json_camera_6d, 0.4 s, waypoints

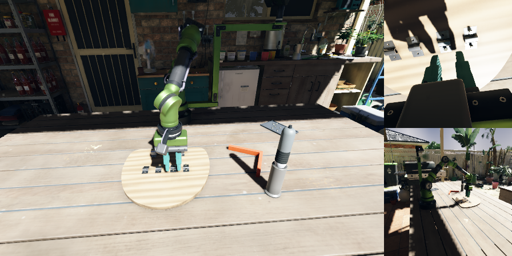R -61 122 575, 1 86 51, 100 -4 4, 26. Camera 422, -2 -88 -47
{"arm": {"position": [-0.061, 0.122, 0.575], "rotation": [-0.058, -0.506, 0.860, 0.998, -0.037, 0.045], "gripper": 0.026}}

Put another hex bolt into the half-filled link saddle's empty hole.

{"arm": {"position": [-0.007, 0.095, 0.598], "rotation": [-0.256, -0.487, 0.835, 0.967, -0.129, 0.221], "gripper": 0.030}}
